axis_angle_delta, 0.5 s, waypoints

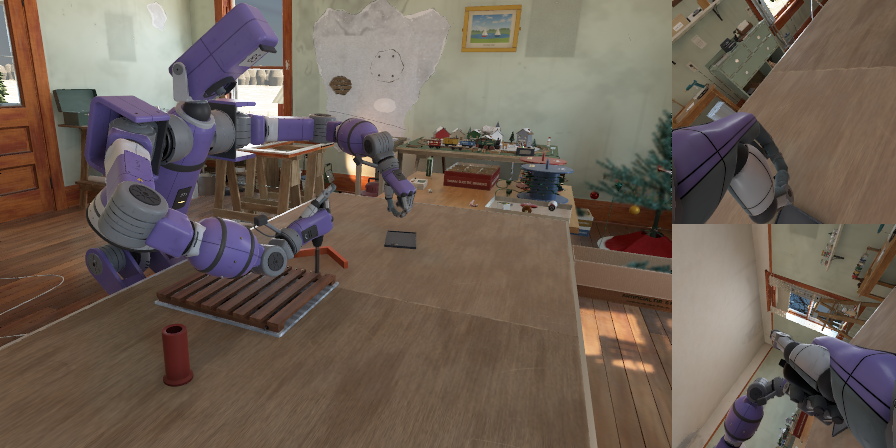R 457 19 961, -39 85 34, 92 36 15, 0, tips 67 95 80, 21 35 77, 5 29 63, -11 27 58. L 581 281 866, 0 6 -100, -90 44 3, 0, tips 17 -40 106, 19 -52 108, 7 -45 63, -10 -43 56. Base. Camera 970 -969 1237, -40 87 -29, 90 43 2

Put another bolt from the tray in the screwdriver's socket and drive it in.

right position: 0.1 -0.1 -0.6; rotation: 0.45 0.89 -0.09 0.9; thumb: -0.3 0.1 0.0; index: 0.0 0.0 -0.4; middle: 0.0 0.1 -0.3; ring: 0.0 0.1 -0.2
left position: -0.6 -1.6 0.7; rotation: 0.34 -0.40 -0.85 21.7; thumb: 0.4 -1.6 -1.0; index: 0.4 1.5 -1.0; middle: 0.0 0.0 0.0; ring: 0.0 0.0 0.0
base: 0.0 0.0 0.0
